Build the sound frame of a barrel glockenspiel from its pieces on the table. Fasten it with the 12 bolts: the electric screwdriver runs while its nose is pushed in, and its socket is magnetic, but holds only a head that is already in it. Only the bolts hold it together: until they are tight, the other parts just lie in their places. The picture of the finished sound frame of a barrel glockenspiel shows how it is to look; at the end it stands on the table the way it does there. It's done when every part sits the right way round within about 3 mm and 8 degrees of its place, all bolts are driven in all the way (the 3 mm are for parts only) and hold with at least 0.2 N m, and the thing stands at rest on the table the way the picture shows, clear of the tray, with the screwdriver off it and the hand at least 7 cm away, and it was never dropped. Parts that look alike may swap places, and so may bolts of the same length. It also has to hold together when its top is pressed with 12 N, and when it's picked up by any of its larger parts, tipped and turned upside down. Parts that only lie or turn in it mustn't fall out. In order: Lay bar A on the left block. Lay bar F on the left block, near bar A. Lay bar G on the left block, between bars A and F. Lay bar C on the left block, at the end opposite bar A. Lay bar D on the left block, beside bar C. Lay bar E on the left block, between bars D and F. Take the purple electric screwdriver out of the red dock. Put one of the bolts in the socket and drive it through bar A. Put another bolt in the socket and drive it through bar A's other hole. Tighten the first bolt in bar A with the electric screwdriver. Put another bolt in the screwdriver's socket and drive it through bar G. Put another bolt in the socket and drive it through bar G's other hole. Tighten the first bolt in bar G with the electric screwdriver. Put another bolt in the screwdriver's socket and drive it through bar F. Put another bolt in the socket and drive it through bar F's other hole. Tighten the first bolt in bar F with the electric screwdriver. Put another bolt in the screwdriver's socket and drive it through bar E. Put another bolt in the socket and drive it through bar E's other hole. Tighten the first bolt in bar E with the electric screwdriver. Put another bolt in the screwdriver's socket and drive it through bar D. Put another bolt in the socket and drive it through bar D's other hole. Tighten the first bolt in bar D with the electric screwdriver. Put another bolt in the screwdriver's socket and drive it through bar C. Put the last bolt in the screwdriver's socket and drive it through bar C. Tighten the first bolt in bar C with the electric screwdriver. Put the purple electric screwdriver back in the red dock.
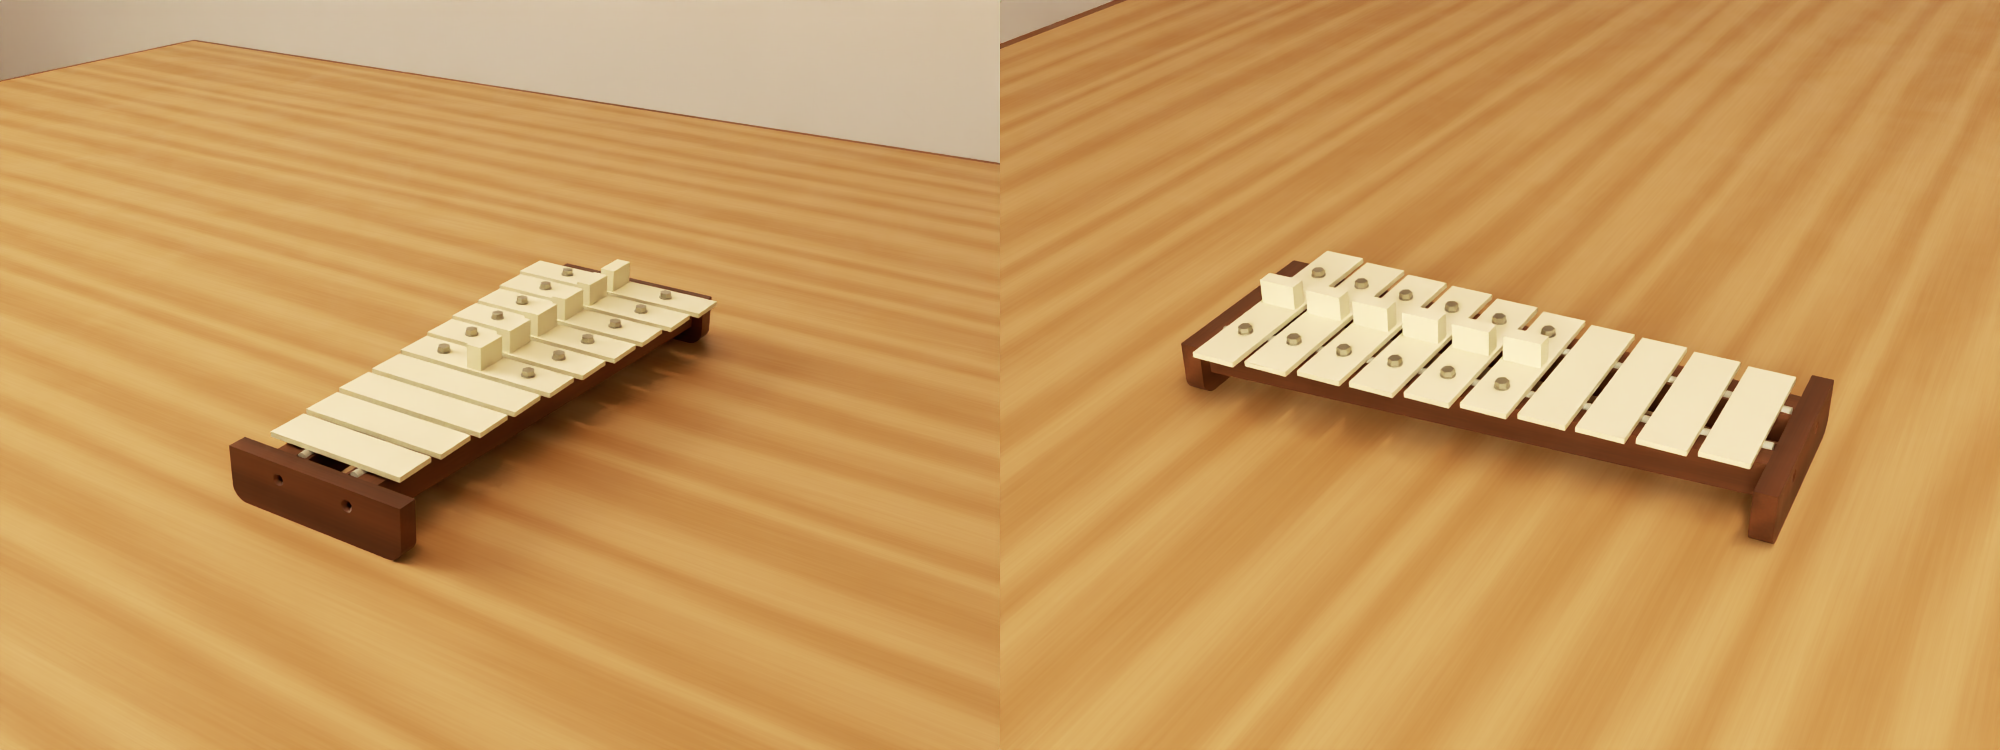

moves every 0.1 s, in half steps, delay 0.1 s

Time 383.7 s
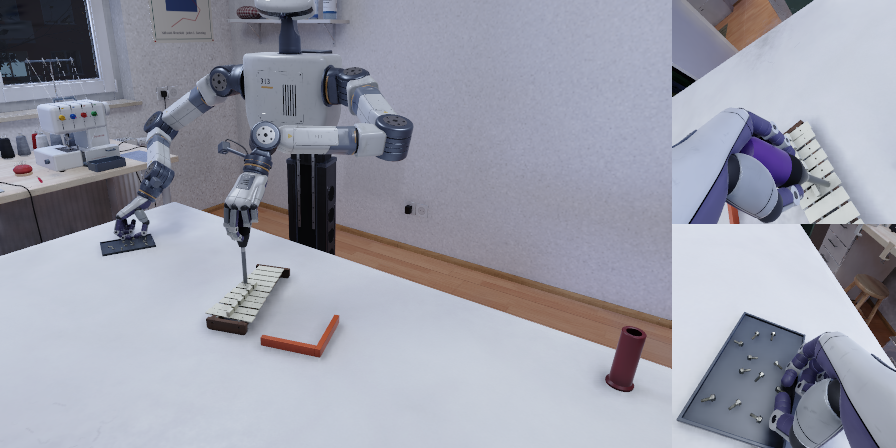C523 R346659597512595471407500462000t518536606i519558608m507543574r490541566l479539560e343591699 L446615513500600505537495593028t515477624i523434625m506434625r490457556l478458551e536568554

hold
R500502500i500499500
Rt500504500i500495500
hold
Ri501495500
